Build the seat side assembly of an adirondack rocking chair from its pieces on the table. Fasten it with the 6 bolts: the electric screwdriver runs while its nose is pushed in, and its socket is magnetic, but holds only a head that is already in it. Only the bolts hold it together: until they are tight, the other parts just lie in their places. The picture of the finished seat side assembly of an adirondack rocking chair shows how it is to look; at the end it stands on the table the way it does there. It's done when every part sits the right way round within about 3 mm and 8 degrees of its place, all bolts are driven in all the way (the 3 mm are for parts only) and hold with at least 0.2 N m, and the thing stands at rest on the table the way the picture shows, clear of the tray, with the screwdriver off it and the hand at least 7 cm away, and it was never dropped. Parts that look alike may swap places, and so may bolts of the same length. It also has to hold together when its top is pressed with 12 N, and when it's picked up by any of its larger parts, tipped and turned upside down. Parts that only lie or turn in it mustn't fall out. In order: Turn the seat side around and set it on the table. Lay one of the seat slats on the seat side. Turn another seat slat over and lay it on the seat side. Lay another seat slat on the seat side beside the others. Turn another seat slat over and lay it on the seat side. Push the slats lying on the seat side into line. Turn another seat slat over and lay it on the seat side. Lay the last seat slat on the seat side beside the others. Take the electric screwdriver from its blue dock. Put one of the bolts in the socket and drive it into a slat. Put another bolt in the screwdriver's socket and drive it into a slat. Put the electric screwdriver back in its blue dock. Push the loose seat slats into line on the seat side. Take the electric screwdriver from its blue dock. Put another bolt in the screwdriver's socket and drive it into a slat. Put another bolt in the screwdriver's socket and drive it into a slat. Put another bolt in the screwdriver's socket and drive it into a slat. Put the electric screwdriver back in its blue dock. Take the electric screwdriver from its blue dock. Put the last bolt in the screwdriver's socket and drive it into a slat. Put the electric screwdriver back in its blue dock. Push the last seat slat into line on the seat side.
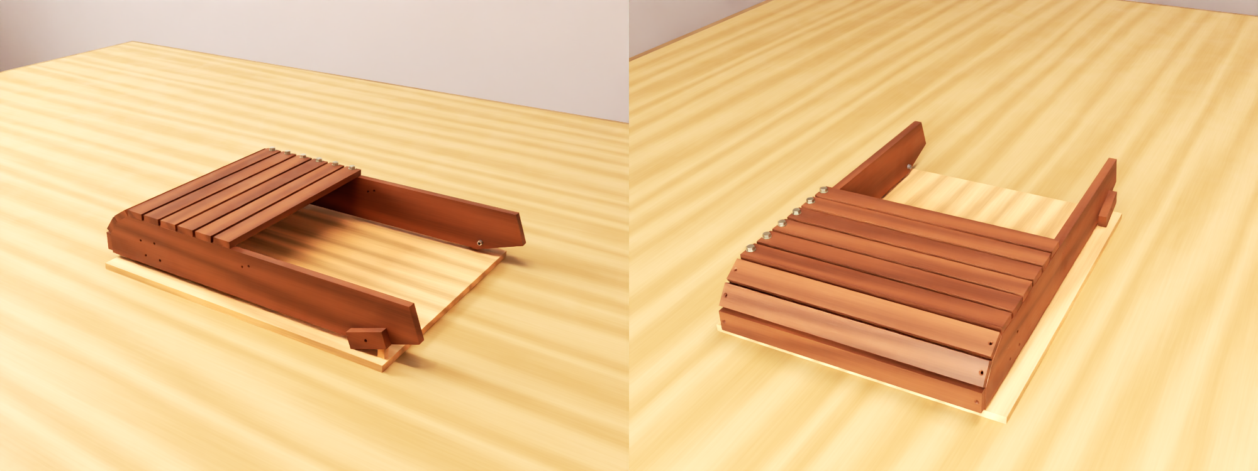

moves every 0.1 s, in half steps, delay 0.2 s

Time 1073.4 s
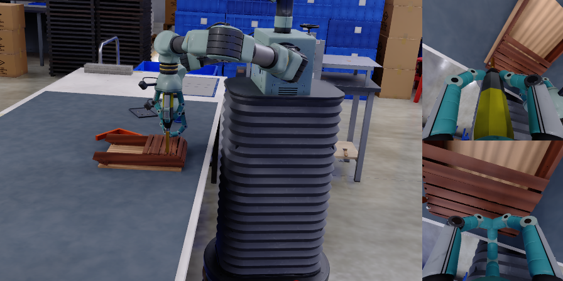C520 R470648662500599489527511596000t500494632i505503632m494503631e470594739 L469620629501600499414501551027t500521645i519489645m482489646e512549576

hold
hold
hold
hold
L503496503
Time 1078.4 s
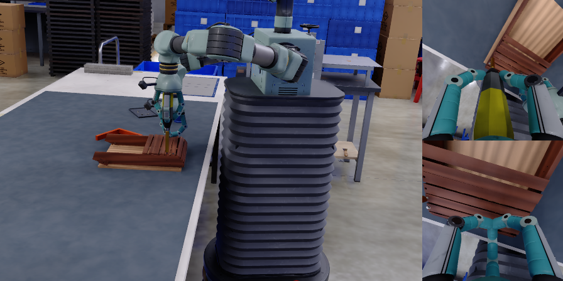C520 R470648662500599489527511596000t500494632i505503632m494503631e470594739 L469620629500600499414501551027t500521645i519489645m482490646e512549576

hold
hold
hold
hold
hold
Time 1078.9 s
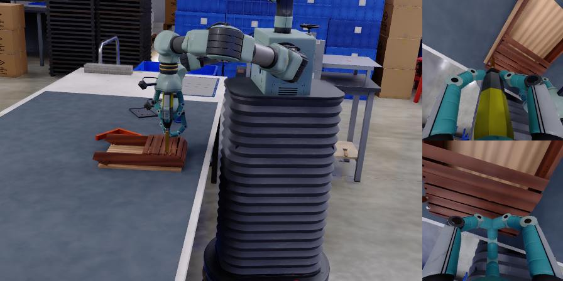C520 R470648662500599489527511596000t500494632i505503632m494503631e470594739 L469620629500600499414501551027t500521645i519489645m482490646e512549576

hold
hold
hold
Lm533521473
hold
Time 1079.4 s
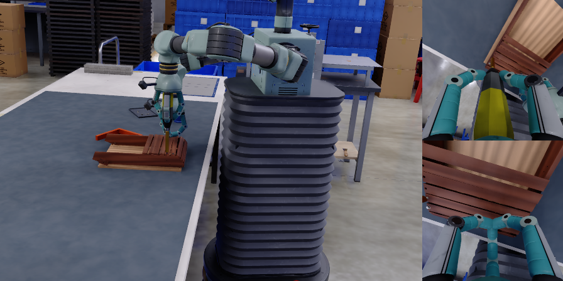C520 R470648662500599489527511596000t500494632i505503632m494503631e470594739 L469620629500600499414501551027t500521645i519489645m482490646e512549576

hold
hold
hold
hold
hold
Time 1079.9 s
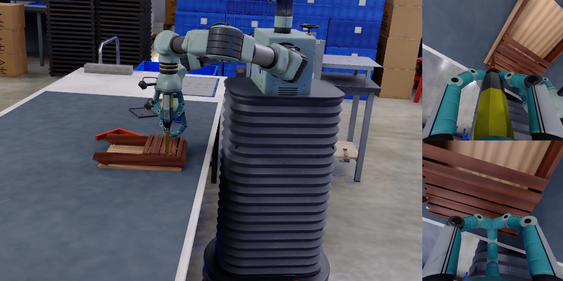C520 R470648662500599489527511596000t500494632i505503632m494503631e470594739 L469620629500600499414501551027t500521645i519489645m482489645e512549576

hold
hold
hold
hold
hold
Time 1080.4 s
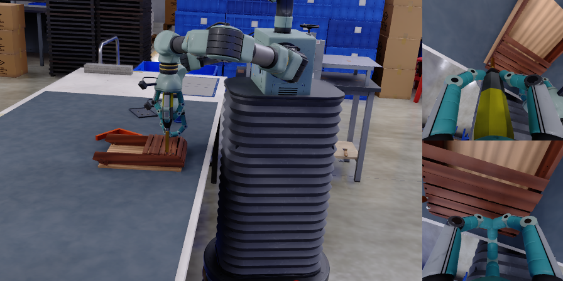C520 R470648662500599489527511596000t500494632i505503632m494503631e470594739 L469620629500600499414501551027t500521645i519489645m482489645e512549576

hold
L501498502
L504496502
L504494502
L506494501
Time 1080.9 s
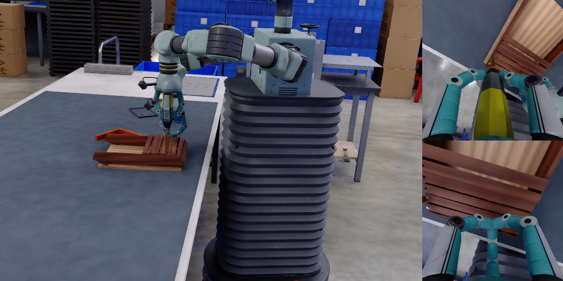C520 R470648662500599489527511596000t500494632i505503632m494503631e470594739 L469619629500600499414501551027t500521645i519489645m482489645e512549576

hold
L504496502
hold
L503498503
hold
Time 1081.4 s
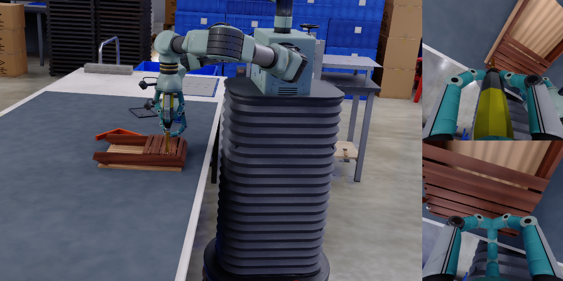C520 R470648662500599489527511596000t500494632i505503632m494503631e470594739 L469619629501600500414501551027t500521645i519489645m482490646e512549575

hold
L504500502
hold
hold
hold
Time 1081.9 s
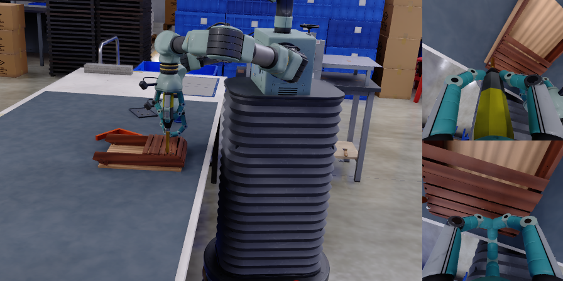C520 R470648663500599489527511596000t500494632i505503632m494503631e470594739 L469620629500600499414501551027t500521645i519489645m482489645e512549575

hold
hold
hold
hold
hold
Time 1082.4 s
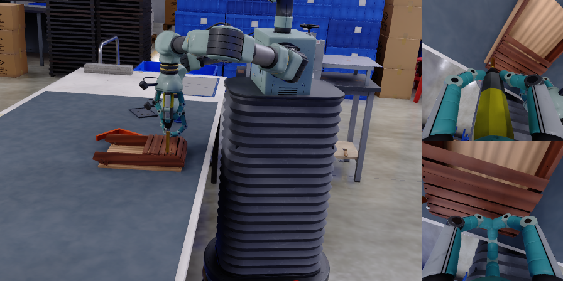C520 R470648662500599489527511596000t500494632i505503632m494503631e470594739 L469620629500600499414500551027t500521645i519489645m482490645e512549575

hold
hold
hold
hold
hold
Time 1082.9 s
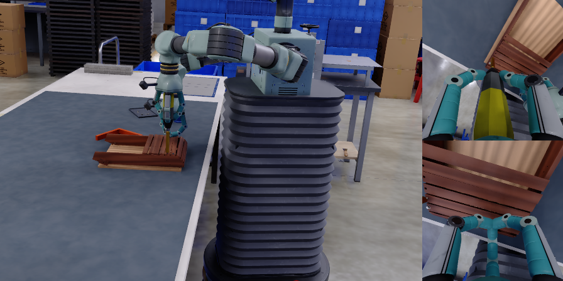C520 R470648662500599489527511596000t500494632i505503632m494503631e470594739 L469620629500600499414500551027t500521645i519489645m482490645e512549575

hold
hold
hold
hold
hold
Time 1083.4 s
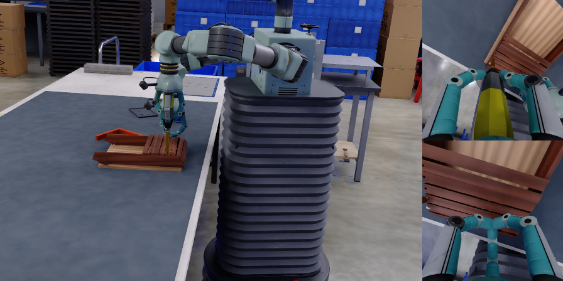C520 R470648662500599489527511596000t500494632i505503632m494503631e470594739 L469620629500600499414500551027t500521645i519489645m482490645e512549575

hold
hold
hold
hold
hold
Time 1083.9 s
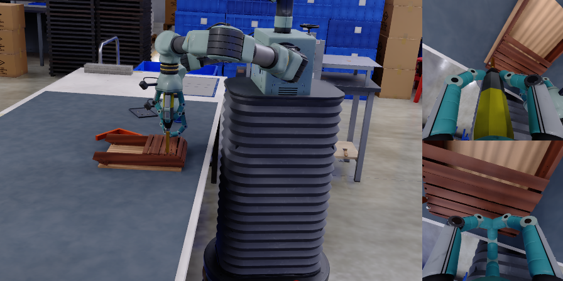C520 R470648662500599489527511596000t500494632i505503632m494503631e470594739 L469620629500600499414500551027t500521645i519489645m482490645e512549575

hold
hold
hold
hold
hold
